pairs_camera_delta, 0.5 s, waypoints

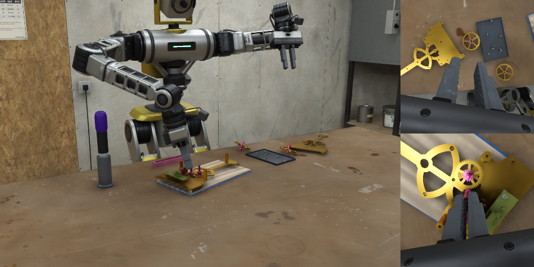R -34 90 1213, 27 93 24, 3 24 -97, 5. L 320 -245 1489, 10 98 -17, -97 6 -22, 20. Base. Camera 450, -1 -97 -25

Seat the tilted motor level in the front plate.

R: position x=+0 y=+1 z=-2 rotation rx=+1.1 ry=-2.5 rz=-0.3 grip=-5 | L: position x=+0 y=+0 z=+0 | base forward=+0 left=+0 turn_left=+0.0
